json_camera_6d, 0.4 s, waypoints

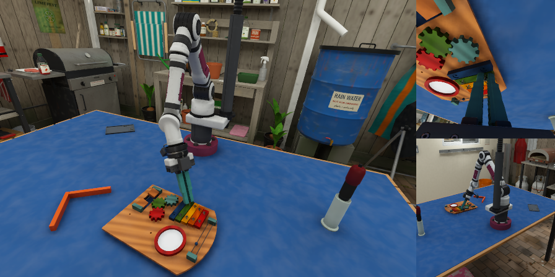R -62 187 594, 21 97 10, 80 -23 56, 6. Camera 485, 7 -89 -46
{"arm": {"position": [-0.062, 0.187, 0.594], "rotation": [-0.565, 0.035, 0.825, 0.799, -0.227, 0.557], "gripper": 0.006}}

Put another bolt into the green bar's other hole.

{"arm": {"position": [-0.062, 0.186, 0.594], "rotation": [-0.565, 0.036, 0.825, 0.799, -0.228, 0.557], "gripper": 0.021}}
